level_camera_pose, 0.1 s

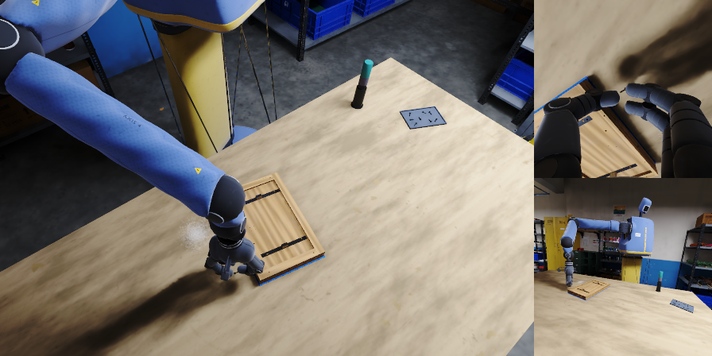R -79 918 374, 0 100 0, -98 0 19, 8, tips 0 -17 159, 15 13 160, -15 14 160. Base. Camera 954, 0 80 60, 100 -1 0
R480730343500600500402500519008t500500500i500500500m500500500 B500500500

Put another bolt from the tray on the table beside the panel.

R483723346500600500402500518008t500501499i500502500m500501500
